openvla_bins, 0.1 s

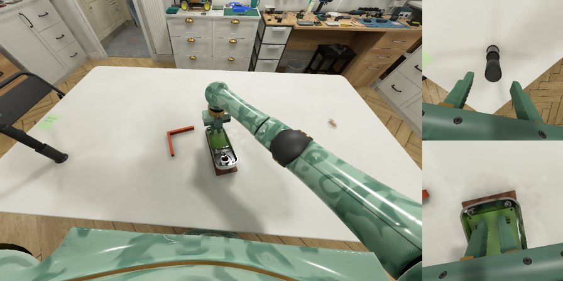R 21 -44 656, -1 57 82, 97 -18 13, 18. L -656 -56 415, 0 57 82, 43 74 -51, 60. Base. Camera 1311, 0 -57 -82

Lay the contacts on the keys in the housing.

128 128 128 128 128 128 59 128 128 128 128 128 128 138 128 128 128
